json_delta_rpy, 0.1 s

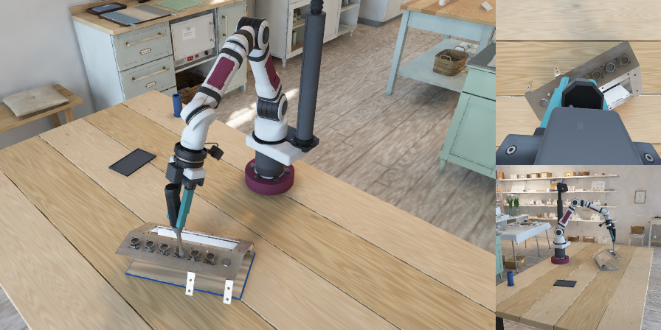R 481 125 238, 35 -2 -94, -9 -100 -1, 28. Camera 838 678 850, -59 -55 -59, -68 73 0

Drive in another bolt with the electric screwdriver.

{"arm": {"position": {"x": -8.0, "y": -6.0, "z": 2.4}, "rotation": {"roll": 2.2, "pitch": -0.9, "yaw": -0.2}, "grip": 0.00}}
